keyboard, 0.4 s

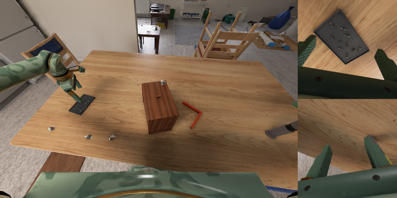R 557 293 211, -6 100 7, 84 1 54, 60. L -414 456 377, 0 100 0, 38 0 -93, 108. Base. Head 0 54. Camera 565, 0 81 59, 100 0 0

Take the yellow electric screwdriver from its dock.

R> d79 r8 s25 i1 q3 z4
